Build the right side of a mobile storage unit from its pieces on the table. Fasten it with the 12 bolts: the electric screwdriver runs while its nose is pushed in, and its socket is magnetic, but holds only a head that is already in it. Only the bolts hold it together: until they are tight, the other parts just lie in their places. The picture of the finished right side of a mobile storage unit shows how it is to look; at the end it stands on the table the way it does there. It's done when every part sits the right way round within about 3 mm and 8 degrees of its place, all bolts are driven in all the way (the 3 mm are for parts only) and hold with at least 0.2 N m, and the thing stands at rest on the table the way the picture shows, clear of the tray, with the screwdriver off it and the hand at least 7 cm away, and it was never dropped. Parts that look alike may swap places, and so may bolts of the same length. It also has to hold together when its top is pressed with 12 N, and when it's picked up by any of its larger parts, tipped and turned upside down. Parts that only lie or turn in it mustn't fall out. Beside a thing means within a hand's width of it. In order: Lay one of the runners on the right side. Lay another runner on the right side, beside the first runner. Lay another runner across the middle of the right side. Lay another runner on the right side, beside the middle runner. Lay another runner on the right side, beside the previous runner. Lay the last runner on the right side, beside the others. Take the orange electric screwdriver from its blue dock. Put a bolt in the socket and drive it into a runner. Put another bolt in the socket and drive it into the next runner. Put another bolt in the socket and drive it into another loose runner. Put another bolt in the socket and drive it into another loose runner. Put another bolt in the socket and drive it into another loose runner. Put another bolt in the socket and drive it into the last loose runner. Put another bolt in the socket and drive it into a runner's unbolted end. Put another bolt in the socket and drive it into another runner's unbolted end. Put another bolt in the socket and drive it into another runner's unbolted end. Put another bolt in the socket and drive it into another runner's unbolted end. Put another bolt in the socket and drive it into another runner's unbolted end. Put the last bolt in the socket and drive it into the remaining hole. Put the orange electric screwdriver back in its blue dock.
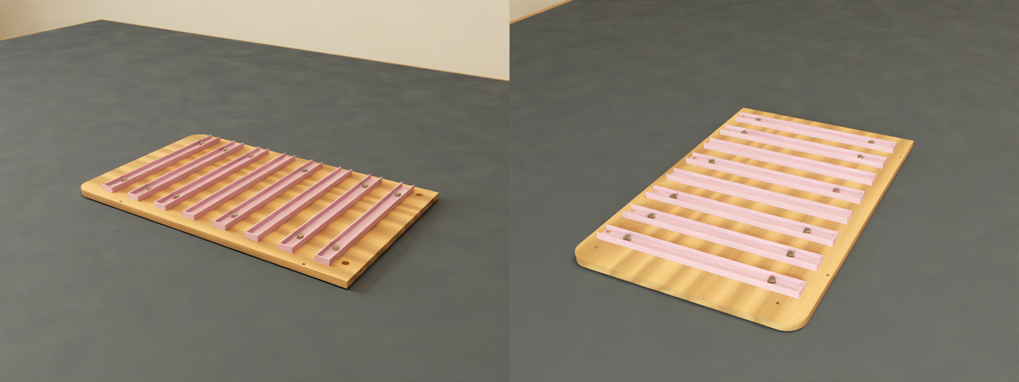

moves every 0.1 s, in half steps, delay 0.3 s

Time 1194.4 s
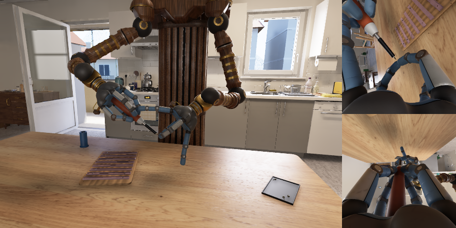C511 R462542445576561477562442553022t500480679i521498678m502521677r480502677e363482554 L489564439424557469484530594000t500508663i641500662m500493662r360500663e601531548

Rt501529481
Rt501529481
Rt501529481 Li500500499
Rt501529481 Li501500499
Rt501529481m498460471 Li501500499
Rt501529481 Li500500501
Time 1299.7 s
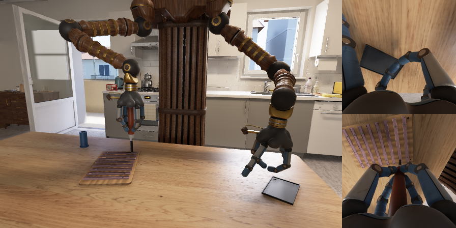C511 R453564475497600497578504562021t500480679i521497678m503521677r481503677e370446516 L601593426495600502440496580005t500512663i646500657m500488663r354500657e644495518

Rt502527483 L508500503498498496500
Rt502527483
Rt502527483
Rt502527483
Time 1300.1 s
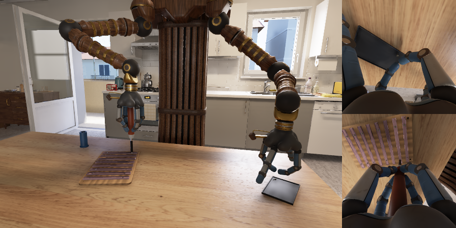C511 R452564475497600497578504562021t500480679i521497678m503521677r481503677e370446516 L606594426499600500437499577005t500512663i646500657m500488663r354500657e645496520

Rt502527483
Rt502527483
Rt502527483
Rt502527483
Rt502527483
Rt502527483
Rt502527483
Rt502527483
Rt502527483
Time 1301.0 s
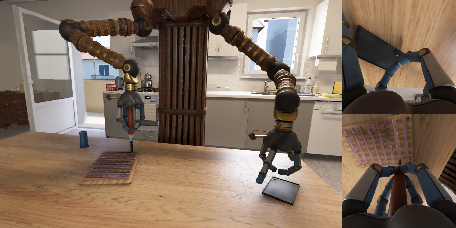C511 R452564475497600497578504562021t500480679i521497678m503521677r481503677e370446516 L606594426500600500437499578005t500512663i646500657m500488663r354500657e645496519

Rt502527483
Rt502527483i457503467
Rt502527483
Rt502527483
Rt502527483
Rt502527483
Rt502527483
Rt502527483
Rt502527483
Rt502527483
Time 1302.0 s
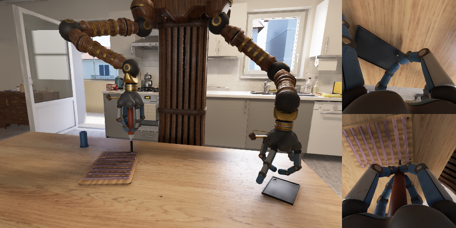C511 R452564475497600497578504562021t500480679i521496678m503521677r481503677e370446516 L606594426500600500437499578005t500512663i646500657m500488663r354500657e645496519

Rt502527483
Rt502527483
Rt502527483
Rt502527483m497460470
Rt502527483
Rt502527483
Rt502527483
Rt502527483
R500498502t502527483 L498498502
R498504502t502527483 L496506502e497498490
R496508502t502527483 L496514500
R496510502t502527483 L494522497
R496508502t502527483 L492524497
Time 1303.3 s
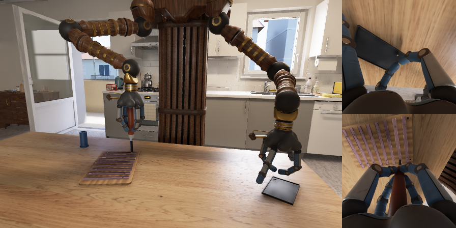C511 R452565475497600497578504562021t500480679i521496678m503521677r481503677e370447516 L606595426500600500437499578005t500512663i646500657m500488663r354500657e645495519

R498506504t502527483 L496518496
Rt502527483 L505508494
R500498502t502527483 L509502493
R500498502t502527483 L509498491
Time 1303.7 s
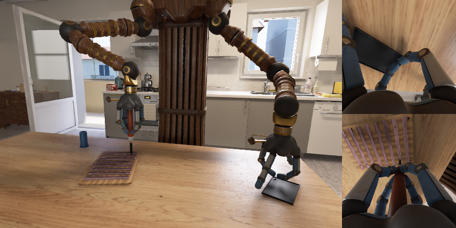C511 R452567475497600497578504562021t500480679i521496678m503521677r481503677e370448517 L605600425499600501437499578005t500512663i646500657m500488663r354500657e642497517

R498498502t502527483 L509496489
Rt502527483 L509492489
R500498500t502527483 L504480496
R502498502t502527483 L501466506
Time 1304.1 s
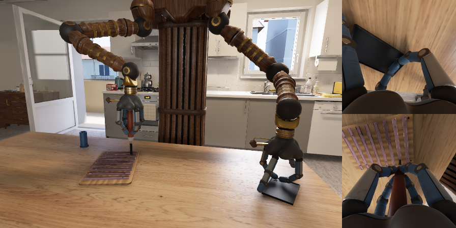C511 R452568475497600497578504562021t500480679i521496678m503521677r481503677e371449517 L607601423499600500437499578005t500512663i646500657m500488663r354500657e642497515

Rt502527483 L503458514e519484508
R501496506t502527483 L506458521
R499496506t502527483i457504467 L506468519
R497498506t502527483 L503480512
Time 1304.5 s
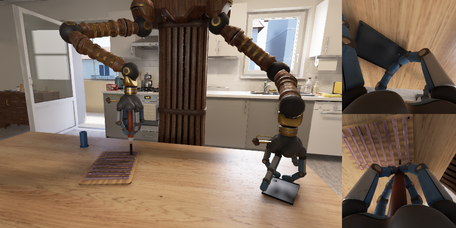C511 R452568475497600497578504562021t500480679i521496678m503521677r481503677e371449516 L608596422500600500437500578005t500512663i646500657m500488663r354500657e645494517

R494498503t502527483
R494498501t502527483
R496498500t502527483
R498498498t502527483
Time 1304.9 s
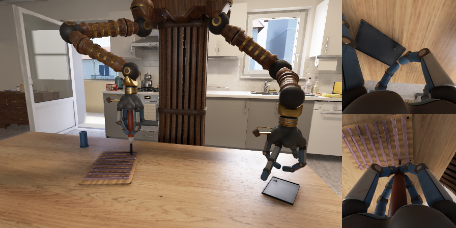C511 R452568475497600497578504562021t500480679i521496678m503521677r480503677e370449517 L609590425500600500437500578005t500512663i646500657m500488663r354500657e647493519

R502496498t502527483r537498473
R504496500t502527483
R504498504t502527483
Rt502527483
